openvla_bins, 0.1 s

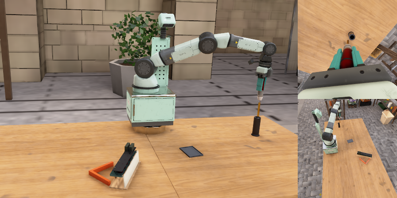R 625 -61 1829, -8 95 30, 63 -19 75, 30. Camera 693, 3 -96 -26

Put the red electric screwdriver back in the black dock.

131 126 133 128 123 127 0
